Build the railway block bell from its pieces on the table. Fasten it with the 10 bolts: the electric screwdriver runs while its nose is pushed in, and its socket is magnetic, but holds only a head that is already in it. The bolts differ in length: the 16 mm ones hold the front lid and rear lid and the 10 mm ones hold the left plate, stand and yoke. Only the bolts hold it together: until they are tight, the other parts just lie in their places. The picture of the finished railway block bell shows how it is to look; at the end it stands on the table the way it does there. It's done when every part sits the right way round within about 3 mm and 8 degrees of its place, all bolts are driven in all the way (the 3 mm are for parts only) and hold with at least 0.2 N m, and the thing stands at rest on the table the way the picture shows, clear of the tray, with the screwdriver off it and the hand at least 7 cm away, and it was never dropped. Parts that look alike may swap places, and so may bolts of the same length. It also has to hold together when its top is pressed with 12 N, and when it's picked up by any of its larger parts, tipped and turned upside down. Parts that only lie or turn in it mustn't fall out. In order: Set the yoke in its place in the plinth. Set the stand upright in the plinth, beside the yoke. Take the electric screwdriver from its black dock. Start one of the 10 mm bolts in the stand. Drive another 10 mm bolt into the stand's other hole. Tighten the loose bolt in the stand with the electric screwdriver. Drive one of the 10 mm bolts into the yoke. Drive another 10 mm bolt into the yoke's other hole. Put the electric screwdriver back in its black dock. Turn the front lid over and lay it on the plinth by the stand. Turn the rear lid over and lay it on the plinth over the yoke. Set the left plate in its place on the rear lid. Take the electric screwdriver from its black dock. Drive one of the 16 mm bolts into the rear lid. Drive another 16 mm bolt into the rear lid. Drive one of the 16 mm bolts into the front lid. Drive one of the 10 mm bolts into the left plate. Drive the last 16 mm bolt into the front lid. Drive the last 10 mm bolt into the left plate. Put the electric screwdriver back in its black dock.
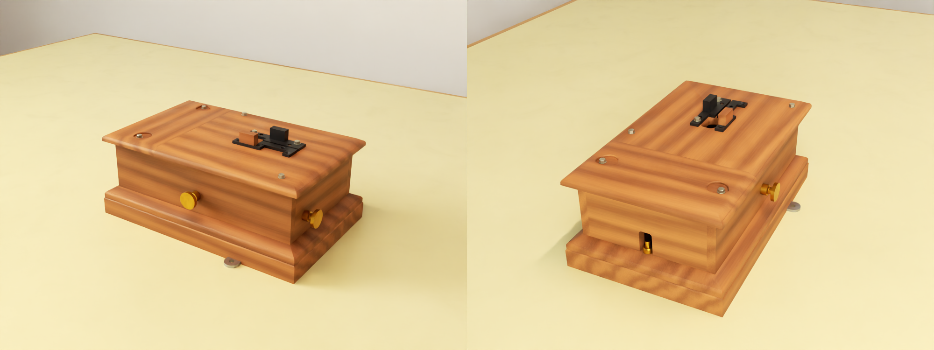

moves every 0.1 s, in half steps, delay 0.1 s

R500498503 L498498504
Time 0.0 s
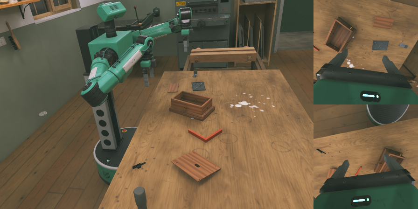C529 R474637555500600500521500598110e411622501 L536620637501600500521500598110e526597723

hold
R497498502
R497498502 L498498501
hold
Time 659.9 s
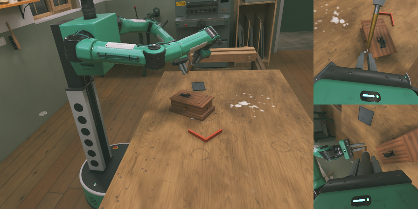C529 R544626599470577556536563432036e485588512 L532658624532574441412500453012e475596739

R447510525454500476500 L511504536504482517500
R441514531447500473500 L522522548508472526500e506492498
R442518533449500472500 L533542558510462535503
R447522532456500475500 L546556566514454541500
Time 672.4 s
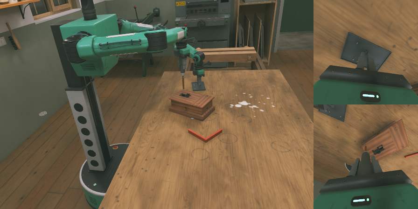C529 R525642610500600501547501412035e488574525 L561702672500600501520501402009e491606720

R497500500
hold
hold
hold
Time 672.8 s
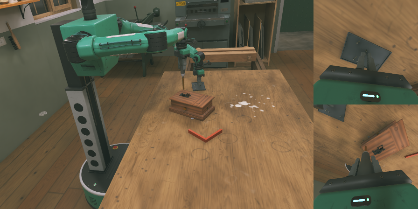C529 R525643610500600500547500412035e488574525 L561702672500600501520501402009e491606720

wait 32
R498498497 L497500500
R499500498 L499504498500498500500
R497502500 L499506498
R497506500 L497508500
R497510500 L497510502
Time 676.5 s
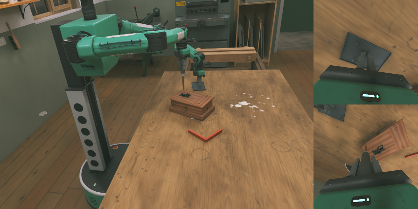C529 R525643610500600500547500412035e488574525 L561703671500600501521500402009e492607719

R499510498 L497508500
R498508497 L499504498
R496508498
R496508498
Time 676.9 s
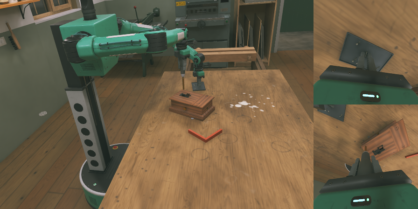C529 R525644610500600500547501412035e488575525 L560705672500600501521500402009e492608719

hold
L499498498500500500492
hold
R496508498
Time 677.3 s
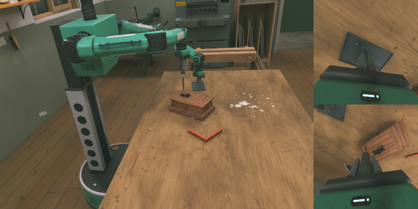C529 R525644610500600500547500412035e488575525 L561705672500600500521500402002e492608718

hold
hold
hold
hold
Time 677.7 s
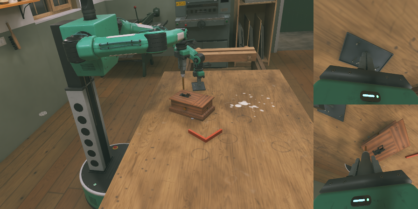C529 R525644610500600500547500412035e488575525 L561705672500600500521500402002e492608718

R497508500
hold
hold
hold
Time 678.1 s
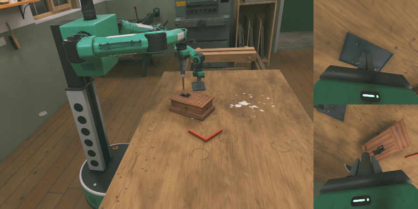C529 R525644610500600500547500412035e488575526 L561705672500600500521500402002e492608718

hold
hold
hold
hold
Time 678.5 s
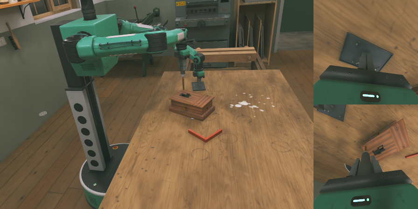C529 R525644610500600500547500412035e488575526 L561705672500600500521500402002e492608719

hold
hold
R499508498
hold
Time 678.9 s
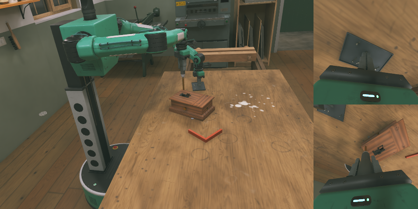C529 R525644610500600500547500412035e488575526 L561705672500600500521500402002e492608719

hold
R496506498
hold
R498508497
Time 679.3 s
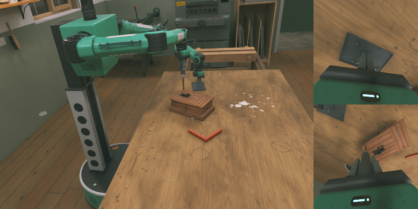C529 R525644610500600500547500412035e488575526 L561705672500600500521500402002e492608719

hold
hold
hold
hold
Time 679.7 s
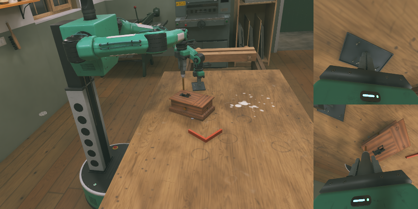C529 R525645610499600500547501412035e488575525 L561705672500600500521500402002e492608719

hold
hold
hold
hold
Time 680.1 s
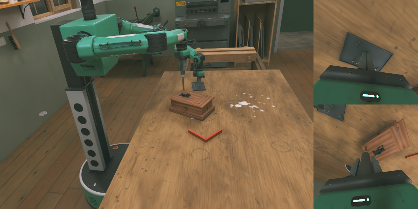C529 R525645610499600500547501412035e488575525 L561705672500600500521500402002e492608719

hold
R496508498
hold
hold
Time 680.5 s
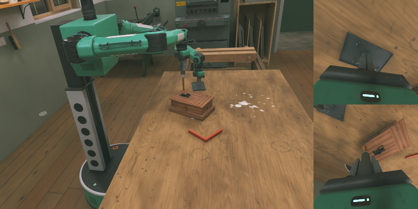C529 R525645610500600500547501412035e488575525 L561705672500600500521500402002e492608719

hold
R499506498
hold
R498508497
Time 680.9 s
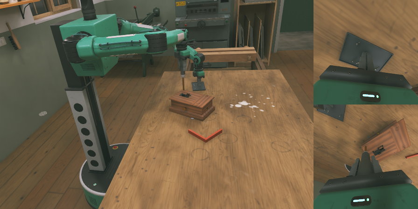C529 R525645610499600500547501412035e488575525 L561705672500600500521500402002e492608719

hold
hold
R497506500
hold
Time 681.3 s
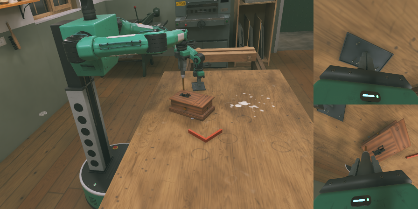C529 R525645610499600501547501412035e488576525 L561705672500600500521500402002e492608719

hold
hold
hold
hold
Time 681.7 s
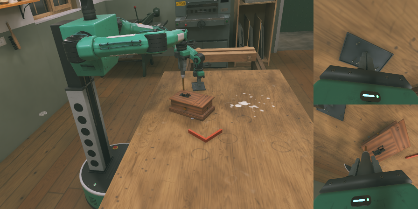C529 R525645610500600500547500412035e488576526 L561705672500600500521500402002e492608719

hold
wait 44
L498492501
R498504497 L496484498499502498500
R498500497 L492470489496508498500
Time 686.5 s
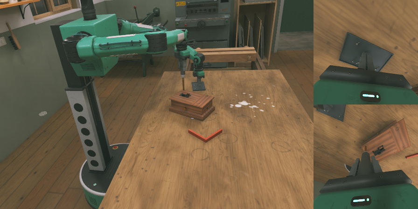C529 R525645610500600500547500412035e488576526 L561705672500600501521501402002e491608719

R498494497 L486458476494516495500
R498488497 L477446460488528489500
R499482496 L468440447482540485500
R504470495504500502500 L460434435477550482500
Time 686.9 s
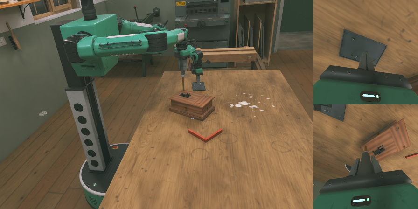C529 R526644610499600501547501412036e488575525 L558697667504600495509495401002e489604724

R512458489511500505500 L456432426476558476500
R522454480521500510500 L455432422476558473500e475480530
R534450469530500515500 L454432417478560469500
R545450459539500521500 L456430419480558465500
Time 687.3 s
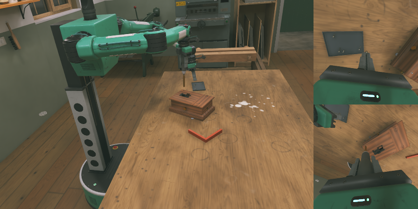C529 R527638609497600506547507412036e488574521 L551685655513597478474482405002e483600732

R556448454547500526500 L453432418481556462500
R561446455550500526500 L450432418481554459500
R556452461546500524500 L449436421484550460500
R543464470540500519500 L454442430488542462500
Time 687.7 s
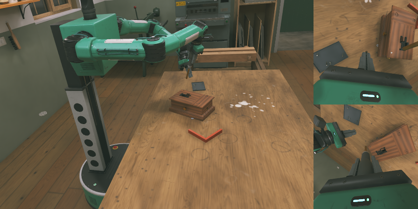C529 R540627599479590539542544421035e486581512 L540670636525586455430484430002e478597736

R529478482529500514500 L465452446490532468500e498494504
R516490491520502511500 L474468462493522476500
R503498500512500506500 L485480479495514486500
R495502506
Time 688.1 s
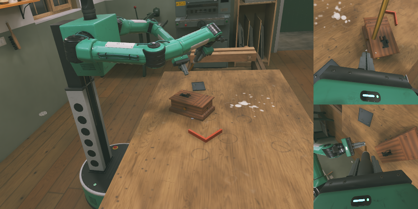C529 R547622595469576558535565433036e485587513 L533660625532575442413499451002e476596738

R492502506 L497496495
hold
R496498498 L496498498
hold
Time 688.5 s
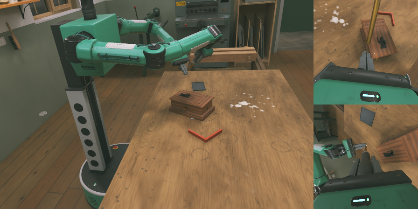C529 R547623596468574559535567435036e485588513 L532659623531574441412500453002e476596738

hold
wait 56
R494498499
R494504502
R492510506
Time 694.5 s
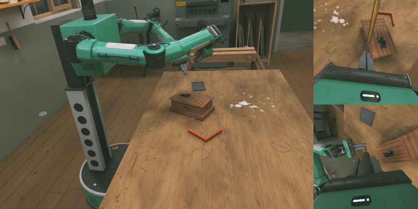C529 R547623597468574559535567434035e485588513 L532659623531574441412500453002e476596738

R489514508
R487514509
R490510507
R492506506 L497496500
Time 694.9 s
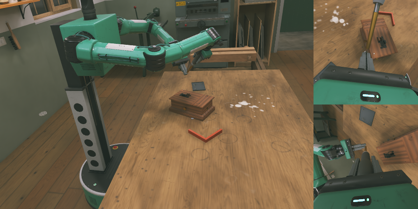C529 R545627599468574559535567434035e485590513 L532659623531574441412500453002e476596738

R493504505
R495502503
R496500501
R496500501
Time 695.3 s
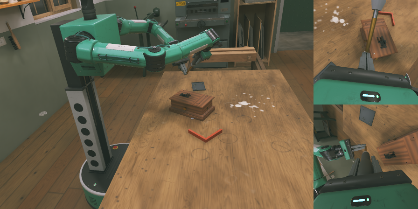C529 R545628600468574559535567434035e485591513 L532659624531574441412500453002e476596738

R497498502
hold
R494496502
R493498497
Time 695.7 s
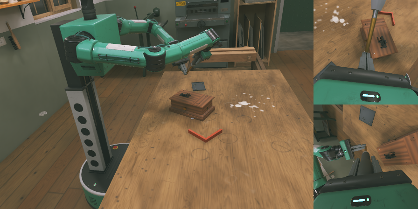C529 R545628600468574559535567434036e485591514 L532659624531575441412500453002e476596738

R495500496
hold
R497500500
hold
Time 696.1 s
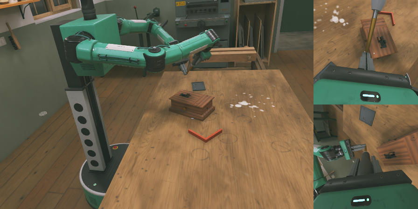C529 R545629600469574559535567435036e485592513 L532659624531575441412500453002e476596738

R494498502
R492500503
R492502506
R492506506
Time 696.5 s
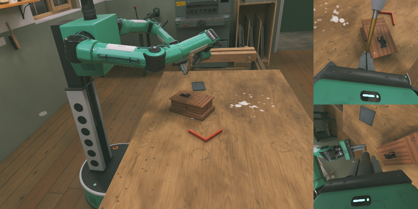C529 R544629600469574559535567434036e485592513 L532659624531575441412500453002e476596738

R491508509
R491510509
hold
R494500502
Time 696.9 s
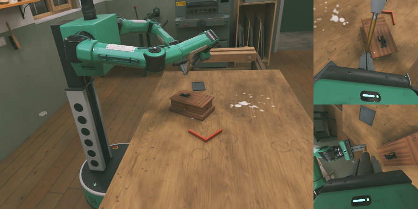C529 R544630601469574559535567434036e485592514 L532660624531575442412500453002e476596738

R497492495
R497490492
hold
R497496495
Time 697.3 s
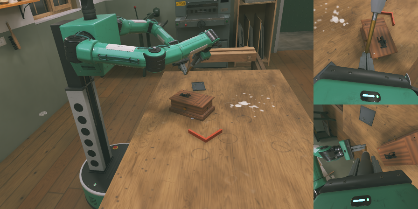C529 R544629601469574559535567435036e485592514 L532659624531575441412500453001e476596738

R496496498
hold
hold
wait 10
L498500497502500499515
